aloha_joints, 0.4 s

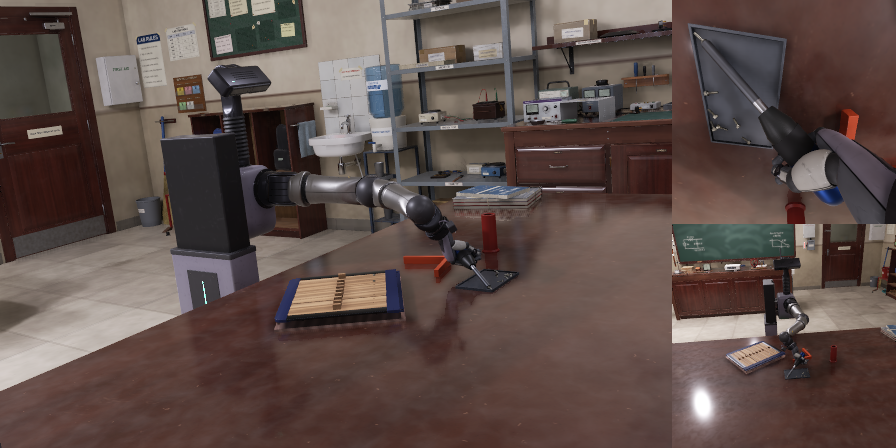R joints 80 74 -80 54 -49 96 -79, 80 -769 48, 75 -61 -25, -3 35 -94, 0, tips 13 41 102, 18 48 103, 3 36 103, -10 48 101. Torso joints 601. Base. Camera -1496 -1586 526, 76 61 -20, 60 -79 -11
[1.394, 1.292, -1.398, 0.936, -0.850, 1.680, -1.372, 0.00, 0.013, 0.041, 0.102, 0.018, 0.048, 0.103, 0.003, 0.036, 0.103, -0.010, 0.048, 0.101, 0.601, 0.000, 0.000, 0.000]

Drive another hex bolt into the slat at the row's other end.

[1.400, 1.276, -1.410, 0.946, -0.837, 1.657, -1.320, 0.00, 0.013, 0.049, 0.099, 0.017, 0.041, 0.100, 0.004, 0.035, 0.103, -0.010, 0.048, 0.101, 0.601, 0.000, 0.000, 0.000]
